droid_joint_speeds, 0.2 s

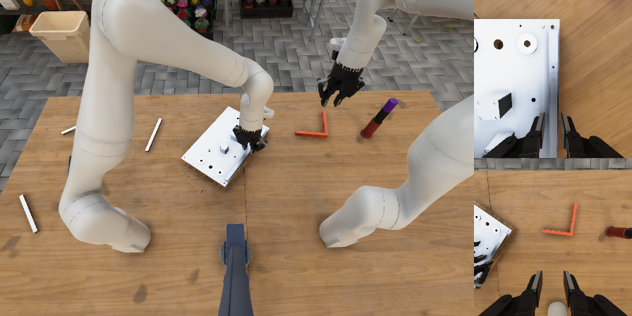R joints -11 9 -16 105 3 66 -6, 410 -310 267, 0 0 -100, 0 -100 0, 32. L joints 45 40 -11 95 9 46 -24, 358 -57 83, -1 0 -100, -59 -81 1, 24. Camera -94 -2 808, 49 -1 -87, -2 -100 0

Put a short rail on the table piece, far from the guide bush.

[0.00, 0.00, 0.00, 0.00, 0.00, 0.00, 0.00, 0.63, -0.07, -0.24, -0.03, 0.03, -0.05, 0.20, 0.03, 0.72]
